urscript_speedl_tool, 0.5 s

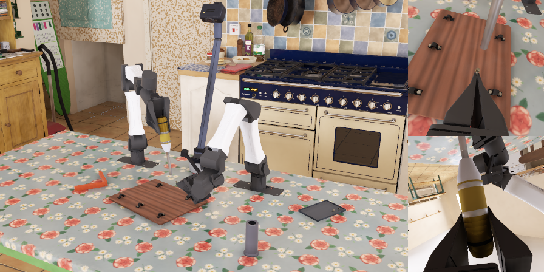R -150 560 1729, 40 35 -85, 91 -8 40, 36. L -98 751 1681, -63 58 52, 65 3 76, 1. Camera 1600, 0 32 95, 100 1 0

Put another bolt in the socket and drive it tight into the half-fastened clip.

speedl(in_tool([0.000, 0.000, 0.000, 0.00, 0.00, 0.00]), a=5) # right
rq_move(168) # right
speedl(in_tool([0.038, 0.009, 0.029, -0.06, 0.04, -0.03]), a=5) # left
rq_move(253) # left
